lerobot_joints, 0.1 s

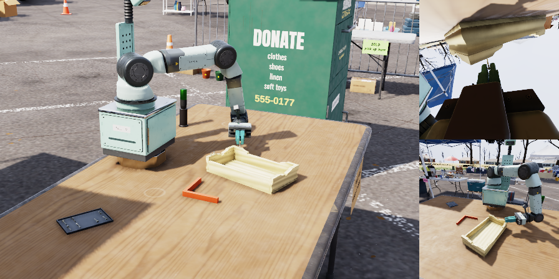R joints -48 79 8 86 -63 98 -10, 365 160 90, 36 -93 -11, 93 36 -1, 6. Camera 987 -1631 770, -37 87 -34, 92 39 2
{"j1.pos": -48.2, "j2.pos": 78.9, "j3.pos": 8.4, "j4.pos": 85.9, "j5.pos": -62.7, "j6.pos": 98.2, "j7.pos": -9.9, "grip.pos": 7}

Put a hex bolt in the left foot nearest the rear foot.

{"j1.pos": -48.2, "j2.pos": 79.1, "j3.pos": 8.3, "j4.pos": 85.5, "j5.pos": -62.7, "j6.pos": 98.2, "j7.pos": -10.0, "grip.pos": 0}
